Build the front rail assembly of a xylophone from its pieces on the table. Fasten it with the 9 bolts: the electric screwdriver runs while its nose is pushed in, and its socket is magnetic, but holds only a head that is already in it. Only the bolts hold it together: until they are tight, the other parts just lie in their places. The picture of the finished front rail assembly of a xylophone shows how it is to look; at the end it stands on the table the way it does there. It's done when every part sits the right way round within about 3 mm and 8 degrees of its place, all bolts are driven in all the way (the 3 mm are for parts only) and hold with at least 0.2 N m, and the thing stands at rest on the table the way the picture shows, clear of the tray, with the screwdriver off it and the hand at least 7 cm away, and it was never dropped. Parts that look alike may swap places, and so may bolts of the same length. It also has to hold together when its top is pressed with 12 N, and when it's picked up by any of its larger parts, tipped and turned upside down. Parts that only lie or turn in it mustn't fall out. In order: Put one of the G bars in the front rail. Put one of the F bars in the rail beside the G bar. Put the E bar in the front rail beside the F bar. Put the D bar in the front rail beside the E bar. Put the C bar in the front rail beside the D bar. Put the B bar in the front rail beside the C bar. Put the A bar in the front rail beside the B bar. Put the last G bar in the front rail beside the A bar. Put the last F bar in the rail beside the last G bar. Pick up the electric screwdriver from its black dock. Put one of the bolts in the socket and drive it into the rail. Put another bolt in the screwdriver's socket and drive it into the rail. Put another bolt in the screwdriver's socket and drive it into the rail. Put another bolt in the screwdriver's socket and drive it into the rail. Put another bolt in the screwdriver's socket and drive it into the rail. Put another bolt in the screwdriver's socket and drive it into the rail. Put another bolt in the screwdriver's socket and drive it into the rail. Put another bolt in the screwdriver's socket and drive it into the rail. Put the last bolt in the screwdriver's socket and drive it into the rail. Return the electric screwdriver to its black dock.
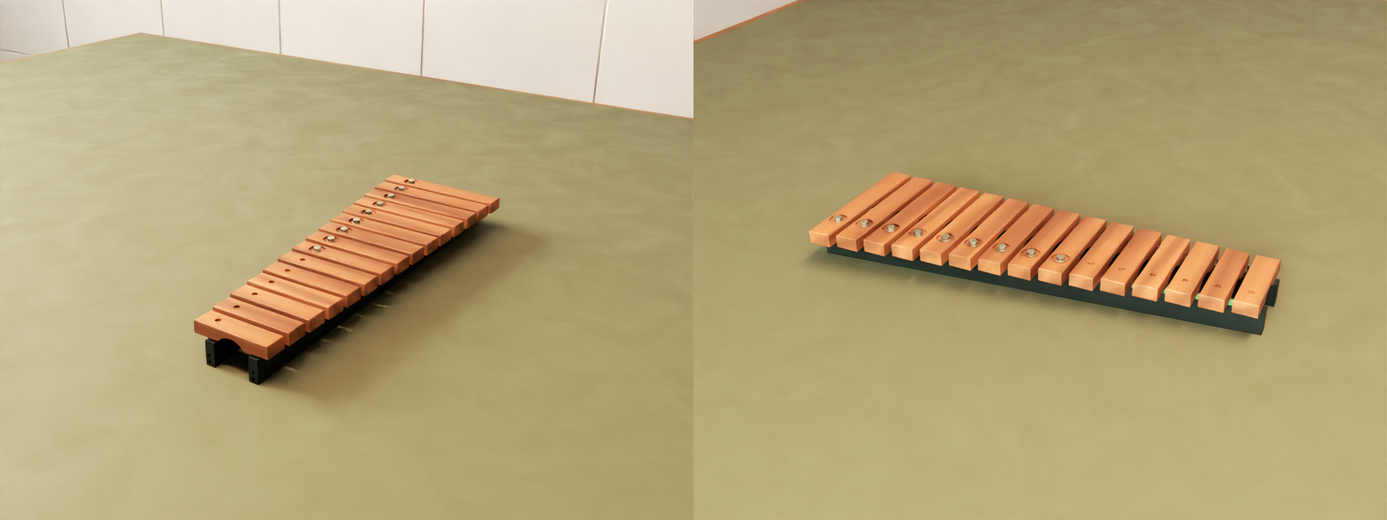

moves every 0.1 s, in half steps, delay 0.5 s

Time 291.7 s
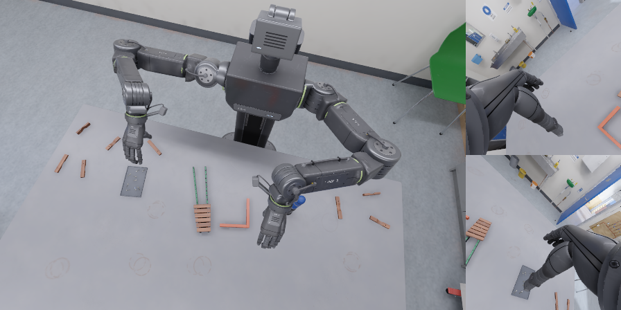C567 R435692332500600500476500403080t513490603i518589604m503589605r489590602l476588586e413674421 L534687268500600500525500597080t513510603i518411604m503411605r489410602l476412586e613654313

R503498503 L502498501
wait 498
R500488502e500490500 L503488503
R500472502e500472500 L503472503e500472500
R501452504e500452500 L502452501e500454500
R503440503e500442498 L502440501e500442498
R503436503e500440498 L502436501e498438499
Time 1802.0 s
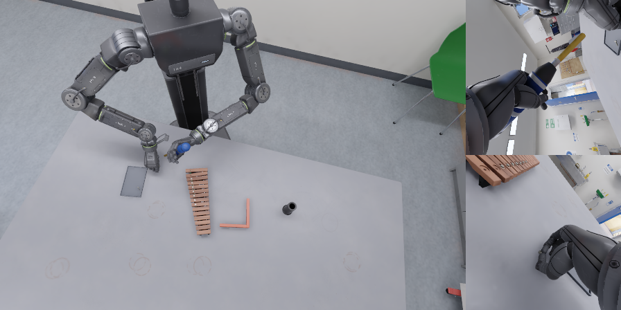C567 R423784351500600501506501400000t515533589i516546590m506537560r492534554l482533548e357707397 L455727336479520404592538488000t514452601i518440604m504466603r490451602l477452590e541726425

Ll501501500
hold
hold
Lm500505497
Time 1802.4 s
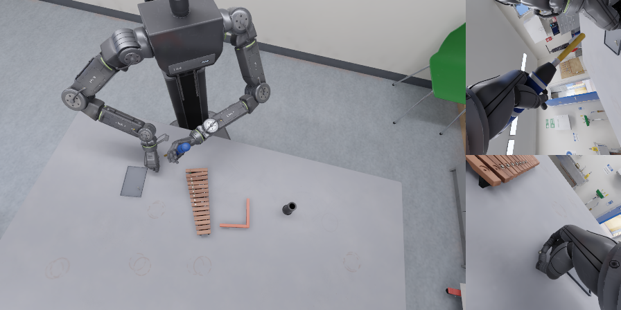C567 R423783351500600500506500400000t515534589i516545590m506537556r492534551l482534545e357707397 L455727336479520404592538488000t514452601i518440604m504467603r490451602l477452590e541726425

hold
hold
hold
Lm500504498
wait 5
R500498502500498494500
R499496502500498485500
R497494503502500477500
R497492503503500472500e479464497
R497490503502500468500
R497490503502500468500
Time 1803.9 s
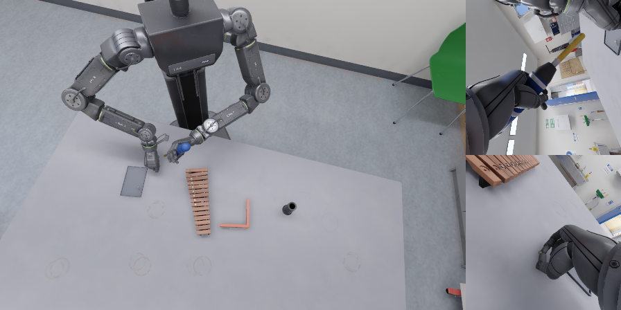C567 R423783351500600500507500400000t515534589i516545590m506537555r492535549l482534545e357707397 L455727336479520404592538488000t514452601i518440604m504467603r490451602l478453590e541726425

R497484503501500465500 L501496504500502500500
R496478501502500460500i500497499 L499496504
R497474503499504457500 L499494504498500500500l499500500
R497476505497508455500 L499496504
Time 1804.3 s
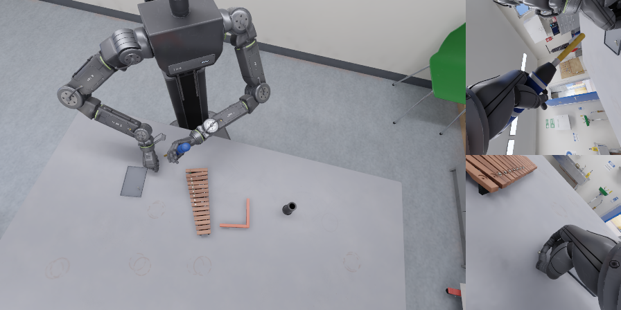C567 R423783351511599502507501400000t515534589i516545591m506537555r492535549l482534545e354703397 L455727336479520404592538488000t514452601i518440604m504467603r490451602l478453590e541726425

R498480509493512456500t500502499
R501482510491516457500t500503499e497532585
R501484512490520459500 Ll501500500
R501486512488522462500
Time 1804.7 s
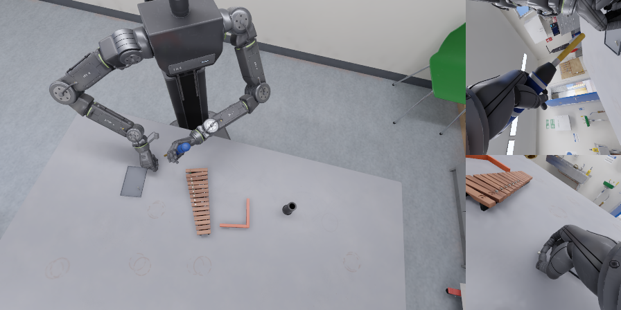C567 R423780351531595503507501400000t515534589i516545591m506537555r492535549l482534545e350697398 L455727336479520404592538487000t514452601i518440604m504467603r490451602l478453590e541726425

R501486512486524462500 Ll501501500
R501488512486526462500i501497498
R501488512486526462500 Ll500501500
R503490514486526462500
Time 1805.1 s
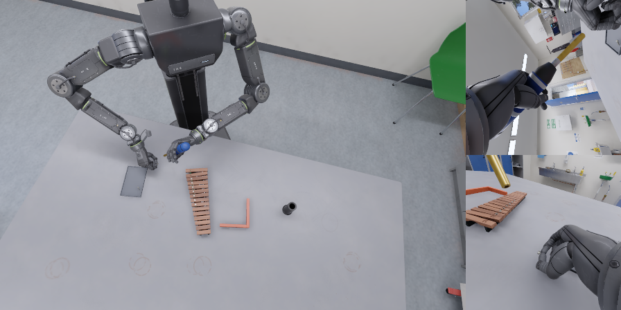C567 R424777351553585499502497400000t515534590i516545591m506537555r492535549l482534545e348697407 L455727336479519404592538487000t514452601i518440604m504467603r490451602l477452590e541727425

R503490514487526464500
R505490513487528464500
R505490511487526466500
R505492511488524468500
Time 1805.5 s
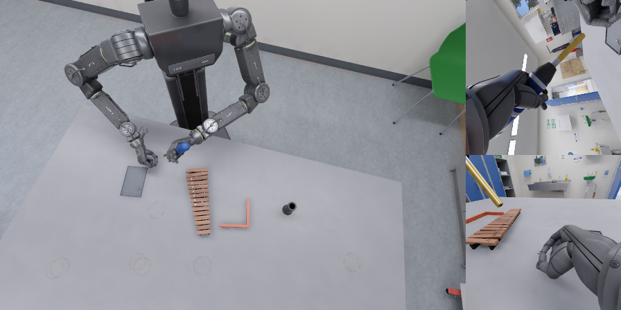C567 R425773352572568484487492401000t515535590i516545591m506537555r492535549l482534545e354709430 L455727336479518404592538487000t514452601i518440604m504467603r490451602l477452590e541727425

R504494507490516476500
R503496505
hold
hold
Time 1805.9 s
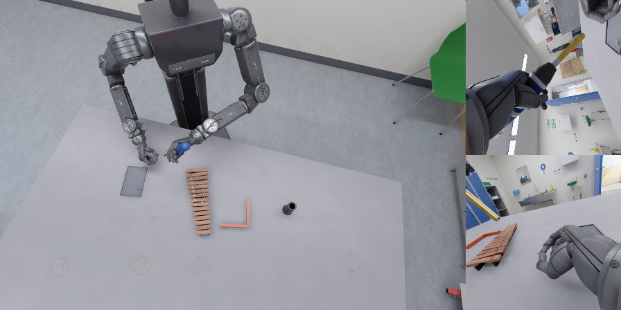C567 R425771354581549468470489405000t515535590i516545591m506537555r492535549l482534545e376721453 L455727336479518404592538487000t514452601i518440604m504467603r490451602l477453590e541727425

Ll501500500
hold
hold
hold
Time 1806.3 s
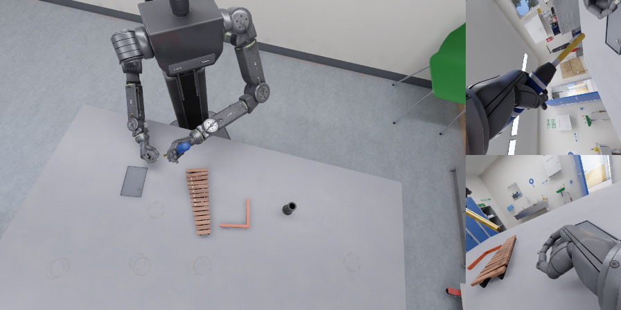C567 R426770354584534457458489410000t515535590i516545591m506537555r492535549l482534545e393726460 L455727336479518404592538487000t514452601i518440604m504467603r490451602l477453590e540727425

hold
hold
hold
Rt501502499
hold
Ll500501500
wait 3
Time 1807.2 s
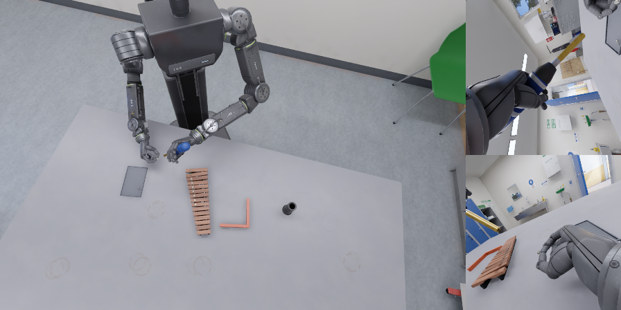C567 R426770354584534457458489410000t515535590i516545591m506537555r492535549l482534545e393726460 L455727336479518404592538487000t514452601i518440604m504467603r490451602l478452590e540727425

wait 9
Ll499500500
hold
hold
hold
Ll501500500
hold
hold
Ll501501500
hold
hold
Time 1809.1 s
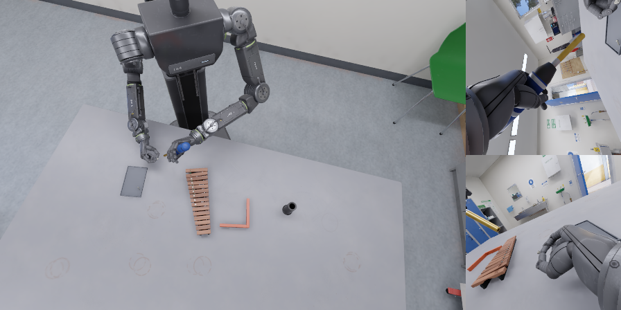C567 R426770354584534457458489410000t515535590i516545591m506537555r492535549l482534545e393726460 L455727336479518404592538487000t514452601i518440604m504467603r490451602l477452590e540727425

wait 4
Rt500502500
hold
hold
L497500505500502498500
L484510508493508498500l500501500
L468520512484514496500
L455530518476520494500
L450534521471522493500e425536532
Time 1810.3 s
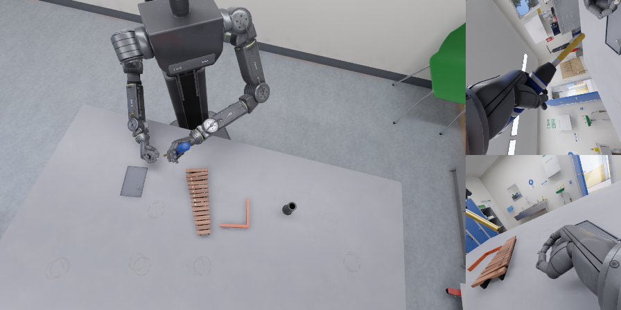C567 R426770354584534457458489410000t515535590i516545591m506537555r492535549l482534545e393726460 L455727336479518404592538487000t514452601i518440604m504467603r490451602l478452591e540727425

L452534521473522492500l500499500
L459532517480516495500
L470530512489510497500
L480524509l500501500
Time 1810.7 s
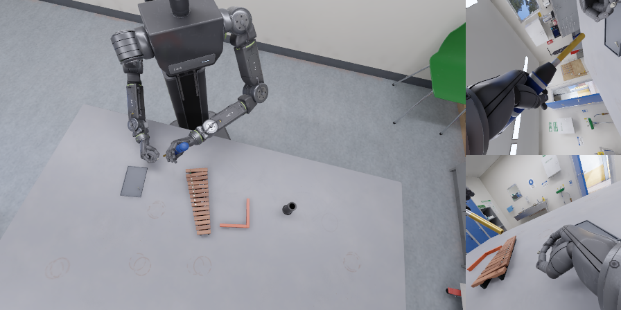C567 R426770354584534457458489410000t515535590i516545591m506537555r492535549l482534545e393726460 L453728337476515404591536482000t514452601i518440604m504467603r490451602l477452591e538729426

L489514507l500502499
hold
L500500502
Lt498488494l501500500
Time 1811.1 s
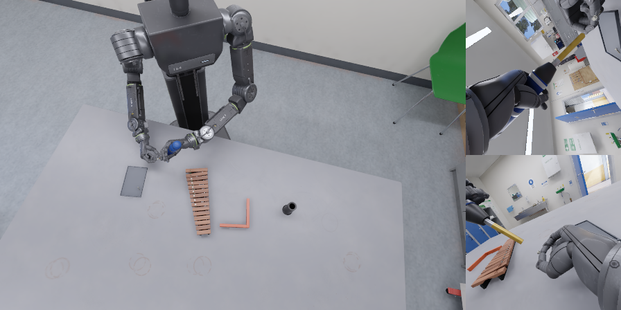C567 R426770354584534457458489410000t515535590i516545591m506537555r492535549l482534545e394726460 L444734340464501407590528466000t514452601i518440604m504467603r490451602l477452591e526734431

hold
hold
hold
hold
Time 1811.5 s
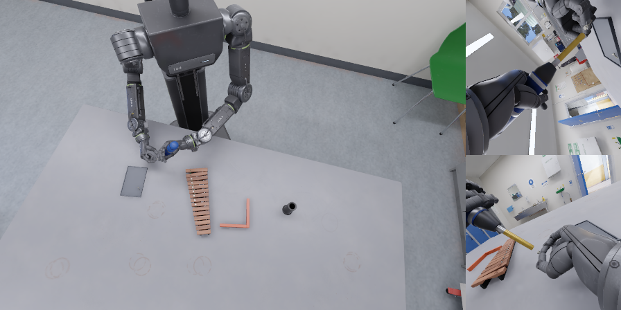C567 R426770354584534457458489410000t515535590i516545591m506537555r492535549l482534545e394726460 L441737340462499407589527464000t514452601i518440604m504467603r490451602l477453590e522735432

Ri500496497
hold
hold
hold
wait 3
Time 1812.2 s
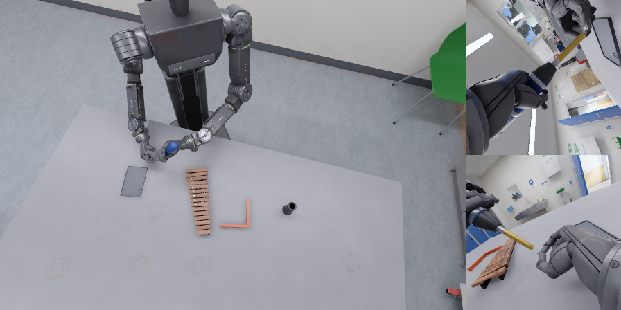C567 R426770354584534457458489410000t515535590i516545591m506537555r492535549l482534545e394726460 L441737340462499407589527464000t514452601i518440604m504467603r490451602l478452590e522735432

hold
hold
hold
Ll500501500
hold
hold
hold
Lt499488494
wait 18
L500500502502502500500
L500502500507506502500
L500504498510508506500
L501506496512510507500
R500498502 L501506496510510506500
L499506496507506504500
L498506499505504503500
L496506499
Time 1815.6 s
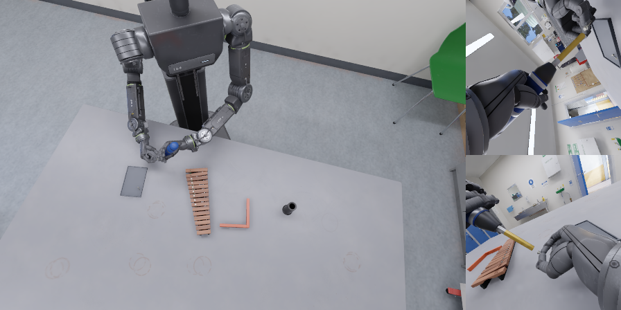C567 R426770354584534457458489410000t515535590i516545591m506537555r492535549l482534545e394726460 L441738340461500408589528463000t514452601i518440604m504467603r490451602l477453590e522735431

L496504501
hold
L500500502
hold
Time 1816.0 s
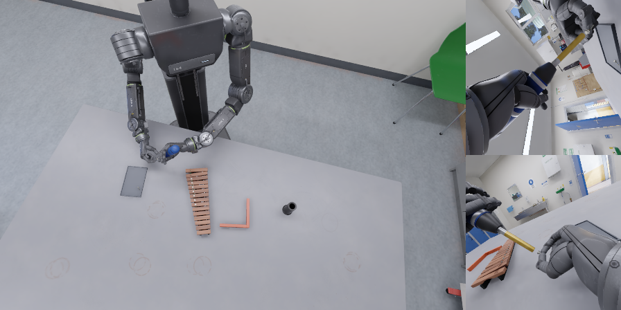C567 R426770354584534457458489410000t515535590i516545591m506537555r492535549l482534545e393726460 L441739339456503410585533460000t514452601i518440604m504467603r490451602l477453590e522734429

hold
hold
hold
hold
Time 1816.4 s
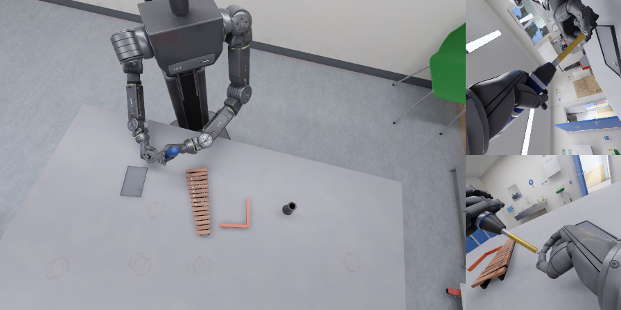C567 R426770354584534457458489410000t515535590i516545591m506537555r492535549l482534545e393726460 L440741339456504410585535460000t514452601i518440604m504467603r490451602l477453590e521734429

hold
hold
hold
Rt500501499
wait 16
L500498502
L499500502
hold
L499500504
L499500504
L499500504502498500500
L503502503508490498500
